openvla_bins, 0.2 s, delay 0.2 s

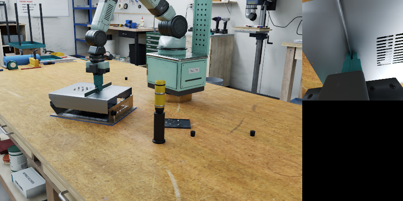R -238 -57 1357, 0 96 29, -94 -10 34, 2. Camera 1217, 1 -96 -29

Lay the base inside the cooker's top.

129 130 128 128 128 128 0
